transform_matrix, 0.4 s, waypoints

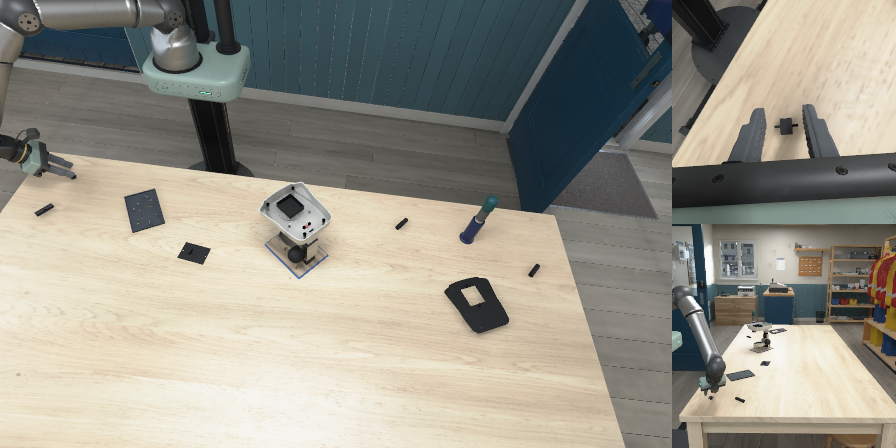R 436 -270 798, -32 52 -79, 86 51 0, 35. Base. Camera 1219 567 1788, -57 3 -82, -8 99 9
matrix: -0.405 0.858 -0.318 0.436 0.679 0.514 0.523 -0.270 0.612 -0.004 -0.791 0.798; gripper: 0.035
base: 0.000 0.000 0.000

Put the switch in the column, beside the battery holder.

matrix: -0.405 0.858 -0.318 0.438 0.679 0.514 0.523 -0.274 0.612 -0.004 -0.791 0.780; gripper: 0.045
